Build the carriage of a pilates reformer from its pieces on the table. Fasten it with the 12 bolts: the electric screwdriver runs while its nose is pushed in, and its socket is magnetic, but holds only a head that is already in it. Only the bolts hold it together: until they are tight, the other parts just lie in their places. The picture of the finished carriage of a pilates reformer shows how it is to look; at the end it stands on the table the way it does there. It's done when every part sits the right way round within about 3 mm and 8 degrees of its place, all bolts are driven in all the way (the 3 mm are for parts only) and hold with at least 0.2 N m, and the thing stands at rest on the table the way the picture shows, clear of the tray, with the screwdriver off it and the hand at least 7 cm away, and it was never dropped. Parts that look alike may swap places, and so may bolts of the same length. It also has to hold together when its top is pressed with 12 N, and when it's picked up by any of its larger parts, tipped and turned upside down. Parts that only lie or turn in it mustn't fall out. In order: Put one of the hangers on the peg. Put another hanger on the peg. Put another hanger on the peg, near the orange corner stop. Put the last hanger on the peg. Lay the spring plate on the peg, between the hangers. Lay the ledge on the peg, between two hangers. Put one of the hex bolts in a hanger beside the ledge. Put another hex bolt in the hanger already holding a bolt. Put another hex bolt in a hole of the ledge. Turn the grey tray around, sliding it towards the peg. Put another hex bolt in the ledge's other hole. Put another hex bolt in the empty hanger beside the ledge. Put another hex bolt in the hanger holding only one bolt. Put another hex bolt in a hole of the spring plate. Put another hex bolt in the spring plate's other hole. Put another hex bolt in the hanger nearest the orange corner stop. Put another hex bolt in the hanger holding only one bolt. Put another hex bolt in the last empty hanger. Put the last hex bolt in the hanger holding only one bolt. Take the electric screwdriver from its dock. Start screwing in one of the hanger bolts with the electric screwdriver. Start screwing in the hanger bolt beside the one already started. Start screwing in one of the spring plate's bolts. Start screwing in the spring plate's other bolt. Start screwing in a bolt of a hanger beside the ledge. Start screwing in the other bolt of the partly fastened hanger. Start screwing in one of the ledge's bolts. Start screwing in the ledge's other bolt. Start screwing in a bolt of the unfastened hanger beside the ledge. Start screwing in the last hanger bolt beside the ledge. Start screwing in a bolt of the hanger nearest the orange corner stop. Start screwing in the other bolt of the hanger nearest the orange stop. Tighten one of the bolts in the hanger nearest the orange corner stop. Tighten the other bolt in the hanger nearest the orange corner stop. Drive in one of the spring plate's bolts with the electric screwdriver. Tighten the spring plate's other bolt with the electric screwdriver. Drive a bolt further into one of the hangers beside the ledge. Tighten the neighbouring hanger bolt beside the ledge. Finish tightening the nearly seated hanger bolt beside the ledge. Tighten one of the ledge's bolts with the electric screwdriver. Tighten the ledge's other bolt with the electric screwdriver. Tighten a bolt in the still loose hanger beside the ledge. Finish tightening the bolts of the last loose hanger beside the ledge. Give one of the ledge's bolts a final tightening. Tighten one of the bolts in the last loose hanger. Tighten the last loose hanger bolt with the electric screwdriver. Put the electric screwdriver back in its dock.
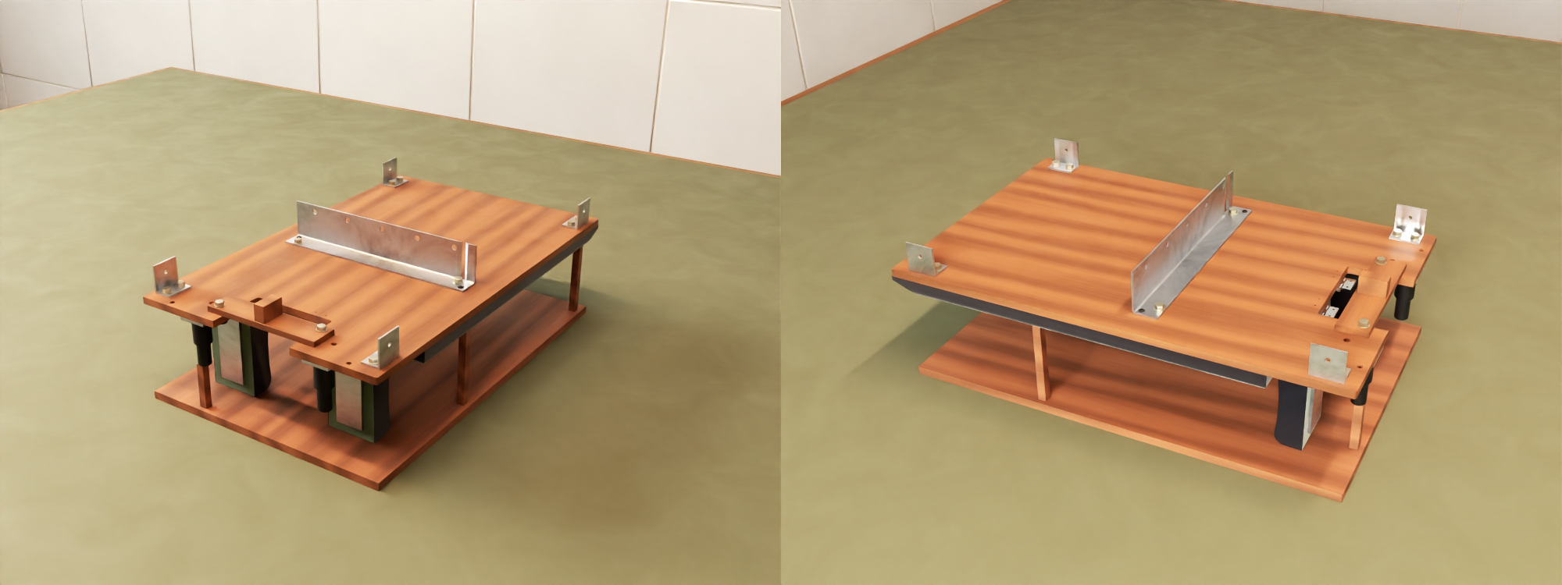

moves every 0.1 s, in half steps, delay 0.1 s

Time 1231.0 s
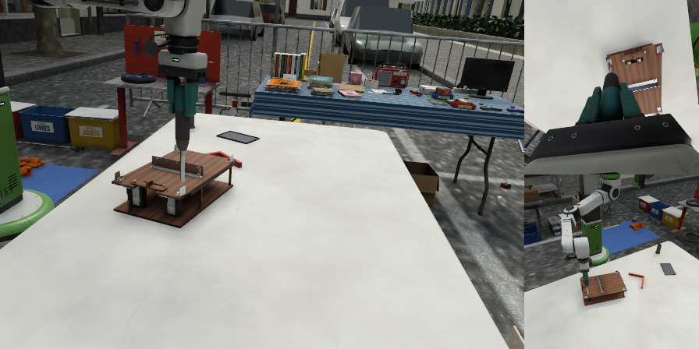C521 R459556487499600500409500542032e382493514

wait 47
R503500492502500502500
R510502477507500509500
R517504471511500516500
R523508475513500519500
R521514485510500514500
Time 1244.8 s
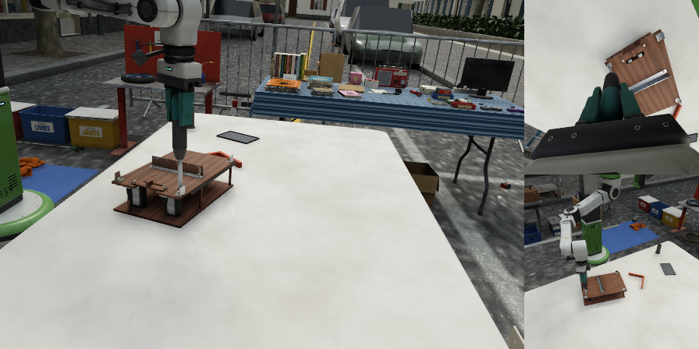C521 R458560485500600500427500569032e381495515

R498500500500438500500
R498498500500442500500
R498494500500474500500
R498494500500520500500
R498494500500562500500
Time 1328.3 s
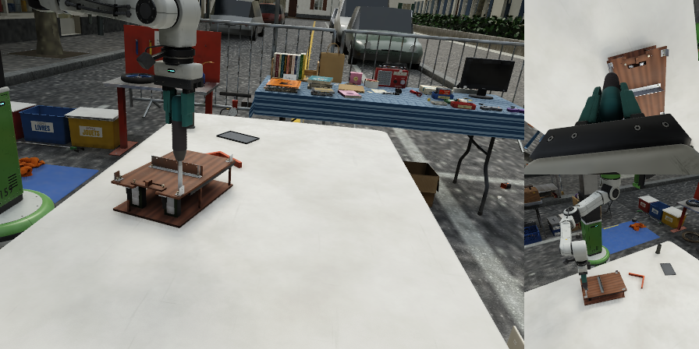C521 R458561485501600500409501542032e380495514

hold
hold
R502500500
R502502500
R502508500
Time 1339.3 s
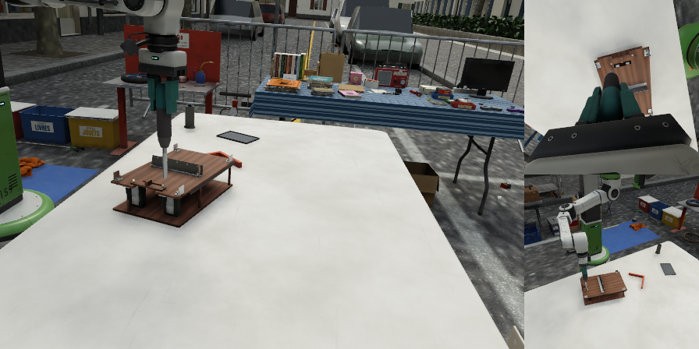C521 R448556492500600500409500542032e368493513

hold
hold
hold
hold
hold
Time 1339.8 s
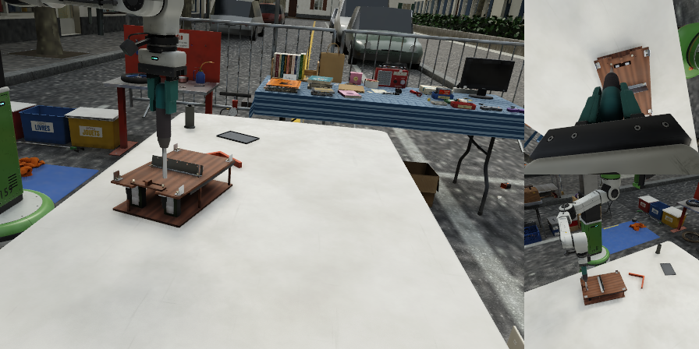C521 R448556492500600500409500542032e368493513

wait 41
R497498495
R494500487
R494502487
R497506495
R500510500
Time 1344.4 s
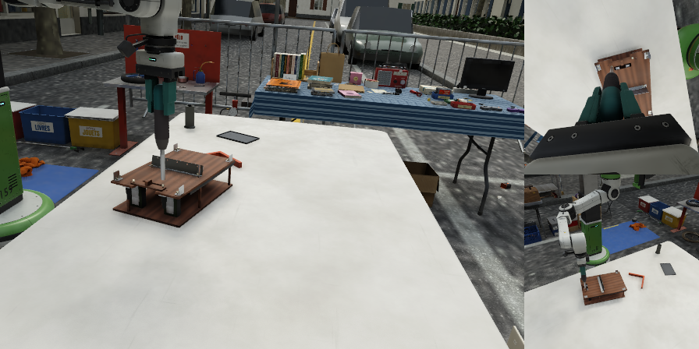C521 R447557490500600500409500543032e368494513

R500510500
R500506502
R500502502
R500500500
R500500500
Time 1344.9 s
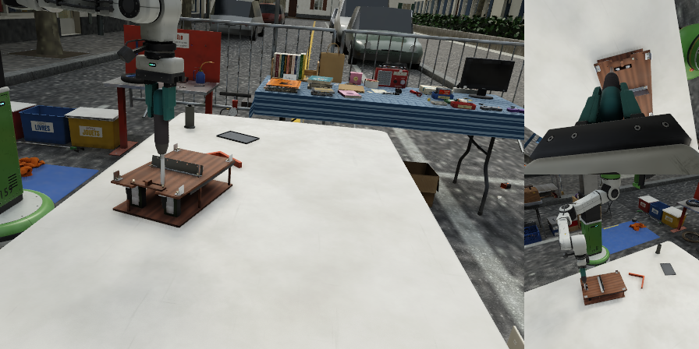C521 R447559490500600500409500542032e368495513

hold
hold
R498498500
hold
hold
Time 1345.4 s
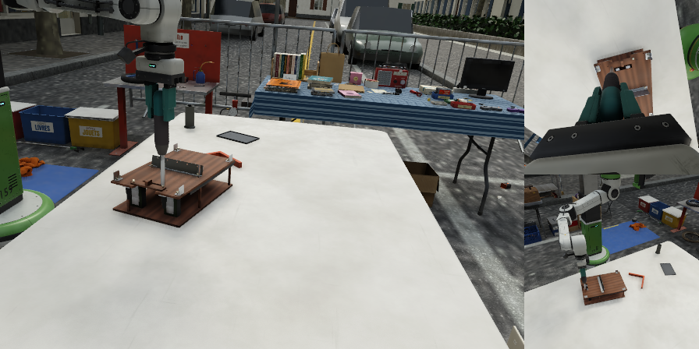C521 R447560490500600500409500542032e368495513

hold
hold
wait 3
R500496500502500502500
R500498500
hold
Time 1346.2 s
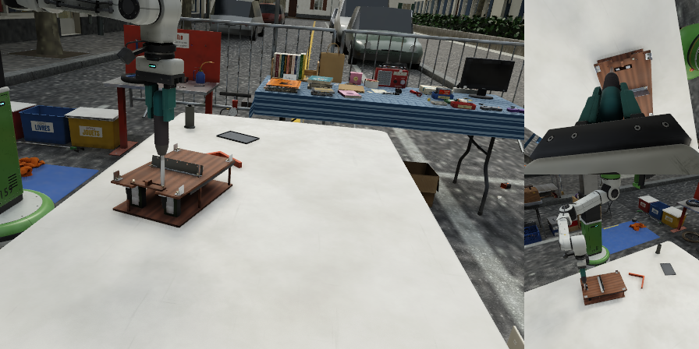C521 R447560490500600500409500542032e368495513

R500500502
hold
hold
hold
hold
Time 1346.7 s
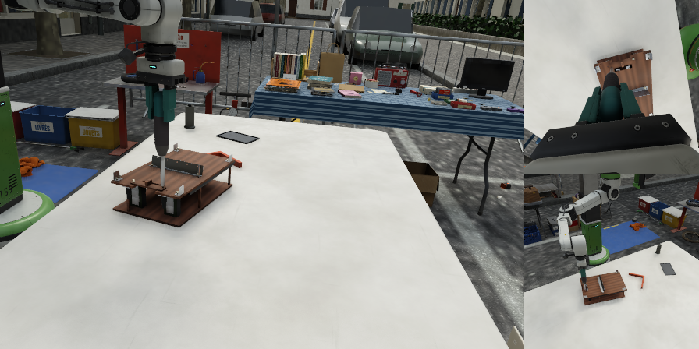C521 R447560490500600500409500542032e368495513

hold
hold
hold
R498498502
hold
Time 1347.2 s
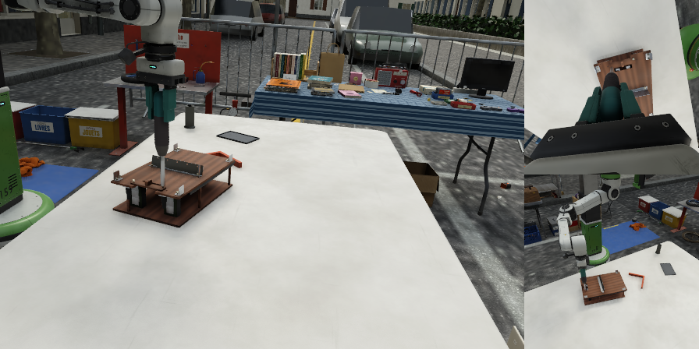C521 R447560490500600500409500542032e368495513

hold
hold
hold
hold
hold
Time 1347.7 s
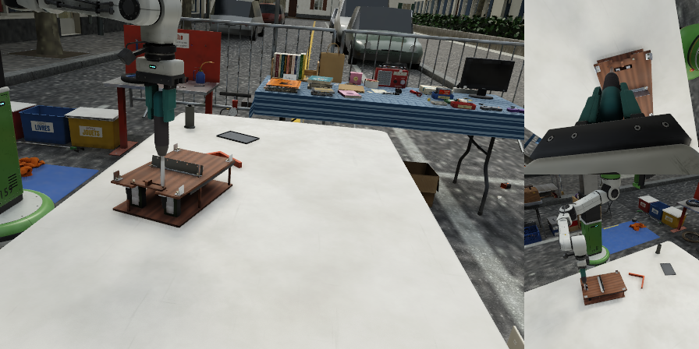C521 R447560490500600500409500542032e368495513

hold
hold
R500500502
hold
hold
R500500500
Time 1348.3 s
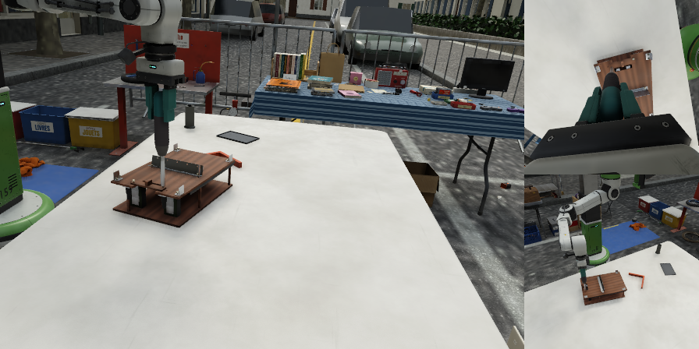C521 R447560490500600500409500543032e368495513

hold
R500500498
hold
R502500500500500500500
R502500502
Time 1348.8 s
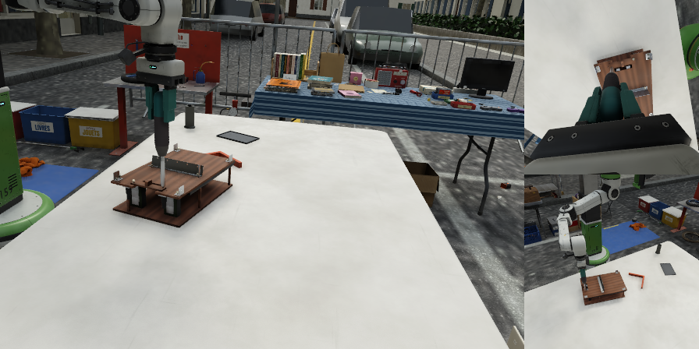C521 R447560489500600501409500543032e368495513

R502500502
hold
R499500504
hold
hold
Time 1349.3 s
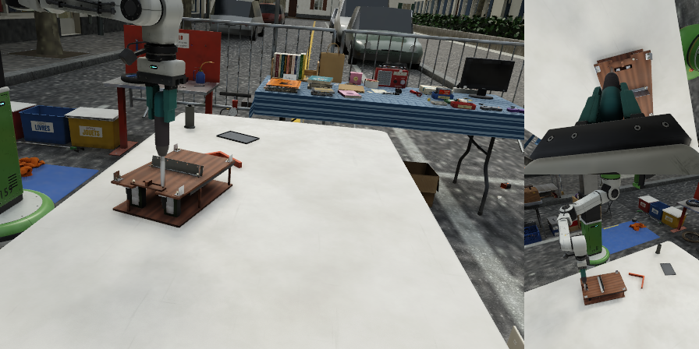C521 R447560490500600500409500542032e368495513

hold
hold
hold
hold
hold
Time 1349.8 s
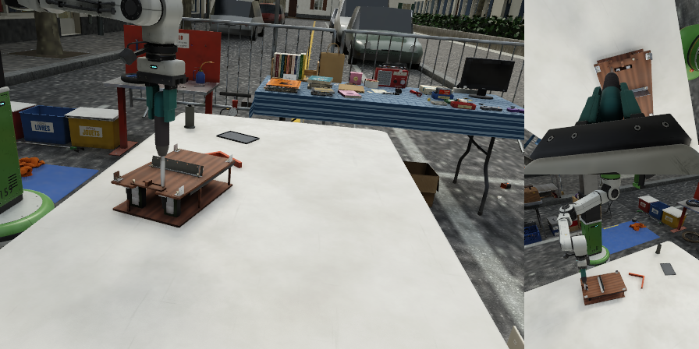C521 R447560490500600500409500542032e368495513

hold
hold
hold
R498500498
R499500496
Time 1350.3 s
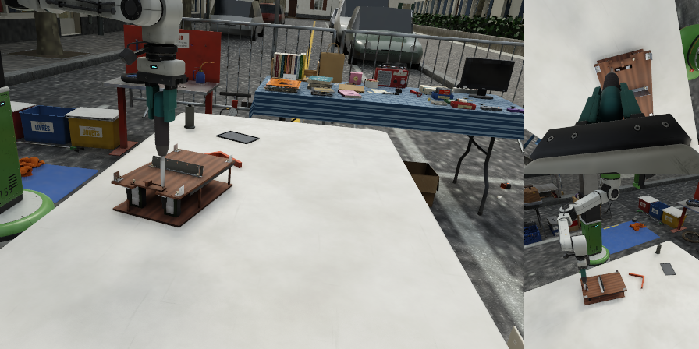C521 R447560490500600500409500542032e368495513

hold
hold
hold
hold
hold
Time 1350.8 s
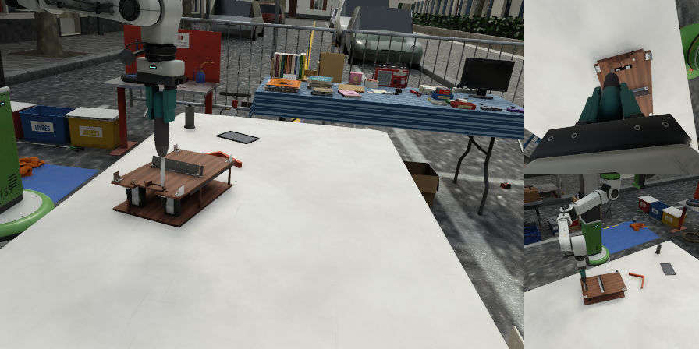C521 R447561489500600501409500542032e368495513

hold
hold
hold
R500500502
R500504502
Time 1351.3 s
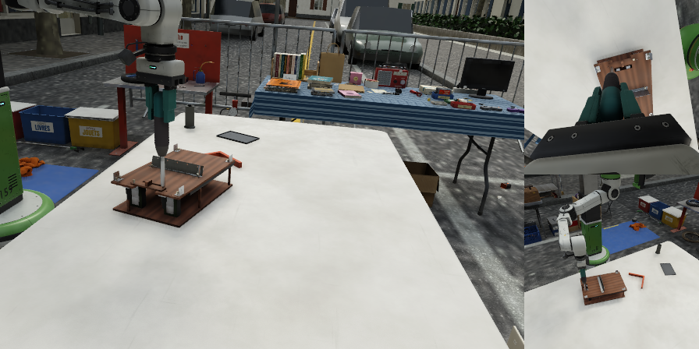C521 R447561489500600501409500542032e368495513

R500510502
hold
hold
hold
hold
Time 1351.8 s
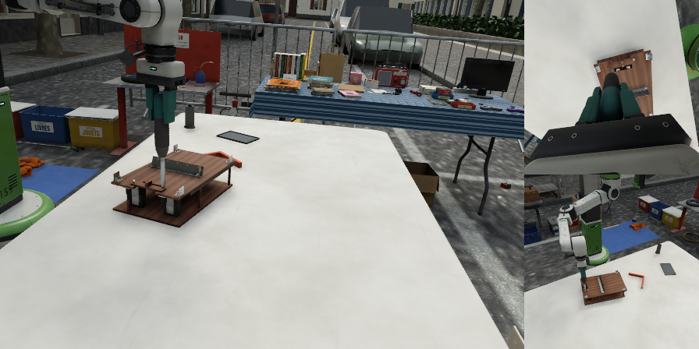C521 R447561490500600500409500543032e368496513

R500500500
R500494500
hold
hold
R500504500
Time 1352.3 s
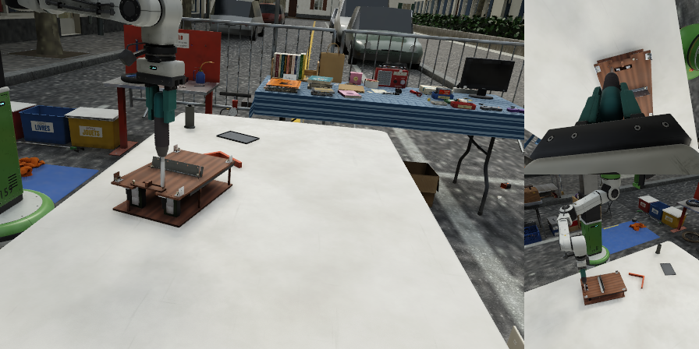C521 R447561490500600500409500542032e368495513

R500510500
R500510500
hold
hold
hold
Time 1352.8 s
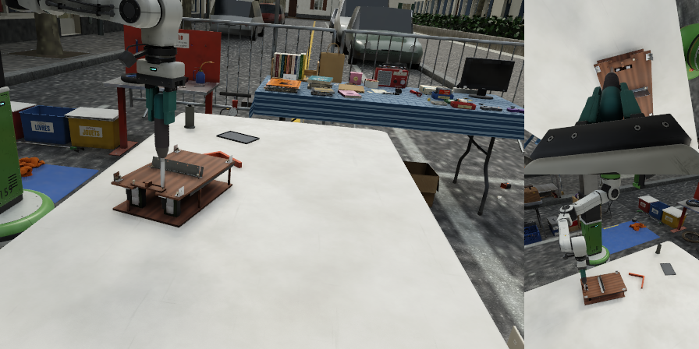C521 R447561490500600501409499542032e369496513

R500500500
R500494500
R500496502
hold
R500504500
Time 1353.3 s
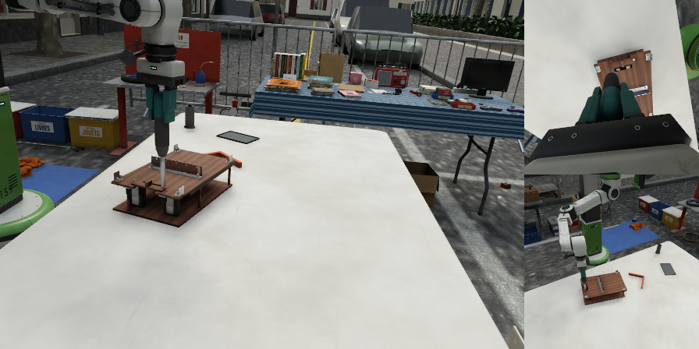C521 R447561490500600500409500543032e368495513

R500512500
hold
hold
hold
hold
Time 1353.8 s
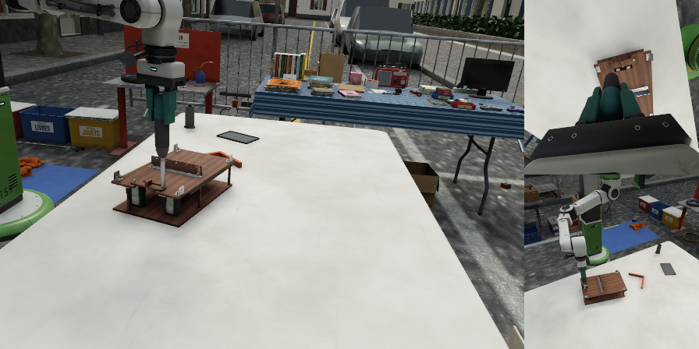C521 R447561490500600500409499542032e369496513

R500502500
R500496500
R500494500
hold
hold
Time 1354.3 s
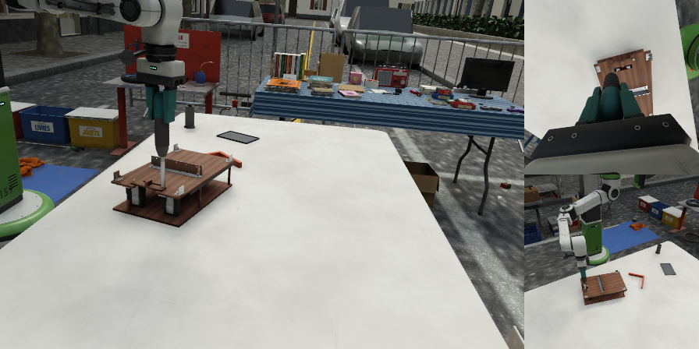C521 R447561490500600500409499542032e369495513

hold
hold
hold
hold
hold
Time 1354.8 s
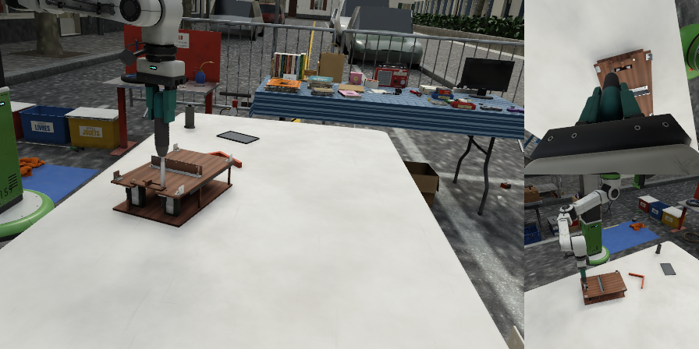C521 R447561490499600501409499542032e369495513

hold
hold
hold
hold
hold
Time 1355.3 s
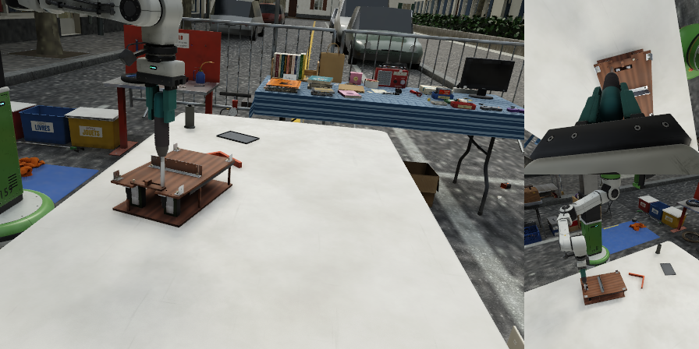C521 R447561490499600501409499542032e369495513

hold
hold
hold
hold
hold
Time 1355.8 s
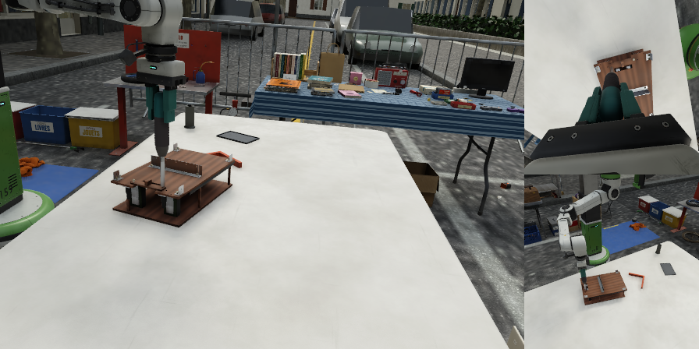C521 R447561490499600501409499542032e369495513

hold
hold
hold
hold
hold
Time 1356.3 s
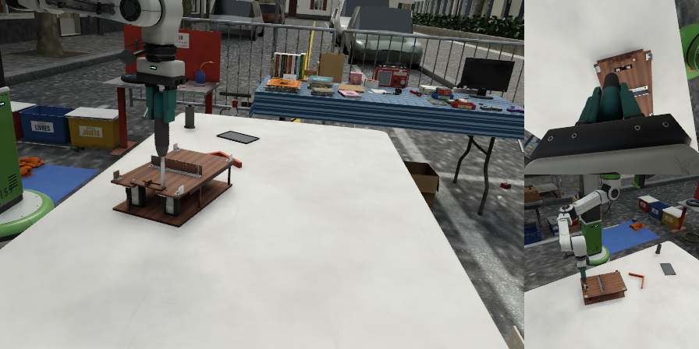C521 R447561490499600501409499542032e369495513

hold
hold
hold
hold
hold
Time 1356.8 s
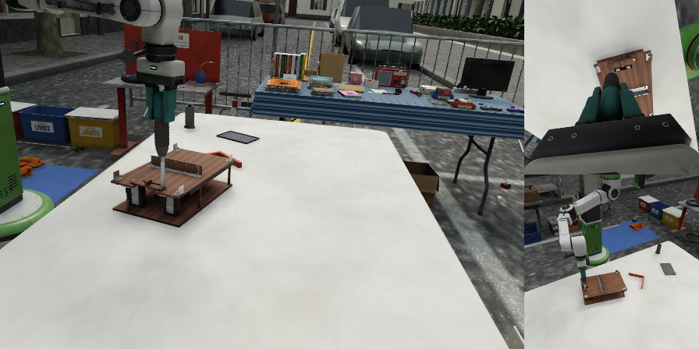C521 R447561490499600501409499542032e369495513

hold
hold
hold
hold
hold
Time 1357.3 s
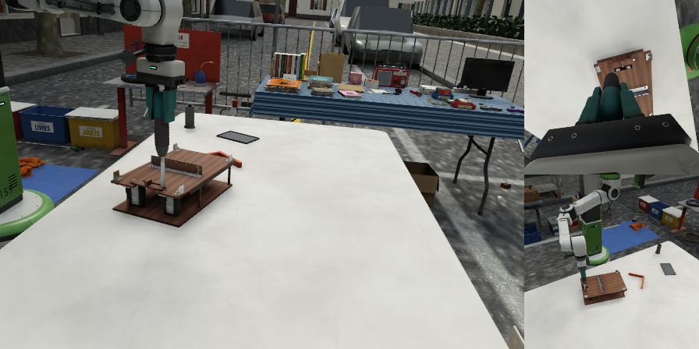C521 R447561490499600501409499542032e369495513

hold
hold
hold
hold
hold
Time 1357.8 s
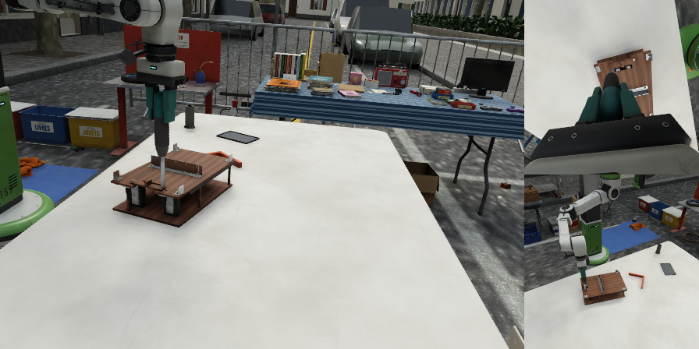C521 R447561490499600501409499542032e369495513

hold
hold
hold
hold
hold
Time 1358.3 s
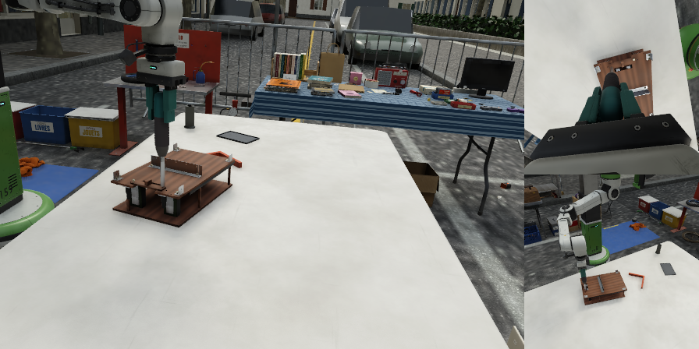C521 R447561490499600501409499542032e369495513

hold
hold
hold
hold
hold
